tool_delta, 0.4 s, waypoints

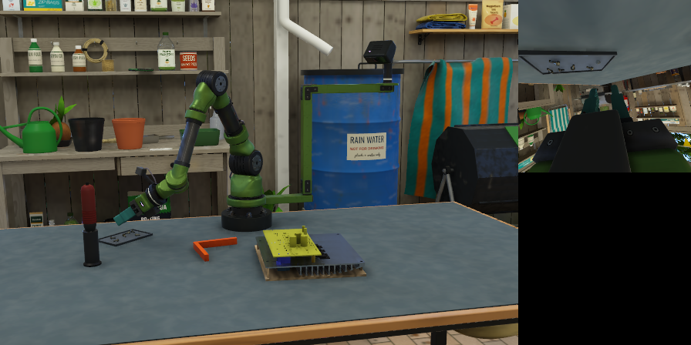R -419 432 1695, -81 55 19, -23 0 -97, 25. Camera 510, 0 17 99, 100 1 0

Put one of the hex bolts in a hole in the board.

R522495534480491488500
